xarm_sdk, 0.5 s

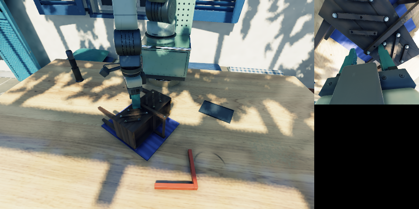R 387 -82 128, 1 0 -100, 90 43 0, 55. Camera 816 61 502, -74 -9 -66, -14 99 1
arm.set_servo_cartesian([386.7, -82.4, 128.4, 179.7, 0.4, 115.7])
arm.set_gripper_position(499)

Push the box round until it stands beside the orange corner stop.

arm.set_servo_cartesian([384.2, -80.1, 118.4, 181.0, 0.1, 119.1])
arm.set_gripper_position(506)
